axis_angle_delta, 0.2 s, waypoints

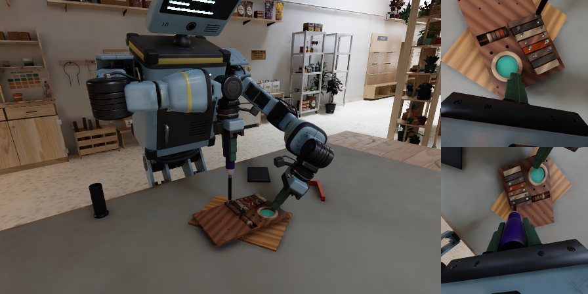R 422 -25 204, 0 2 -100, 99 -15 -1, 34. L 533 72 44, -34 -41 -84, -76 64 -1, 0. Base. Camera 1022 -445 472, -80 51 -31, 55 83 -3

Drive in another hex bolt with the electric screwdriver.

right position: 0.5 0.0 0.0; rotation: 0.00 -0.01 1.00 3.0; gripper: 2.0
left position: -0.2 0.1 -0.9; rotation: 0.95 0.31 0.07 0.8; gripper: 0.0
base: 0.0 0.0 0.0
